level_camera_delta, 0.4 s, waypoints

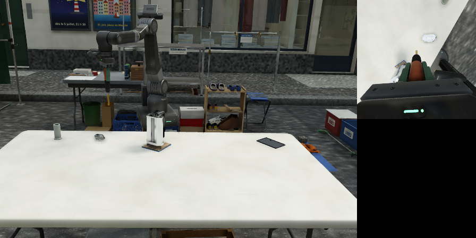R -398 359 1826, 1 100 0, -48 1 88, 29. Base. Camera 1518, 1 31 95, 100 -2 0

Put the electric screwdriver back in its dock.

R343535528500500500471 B500500500
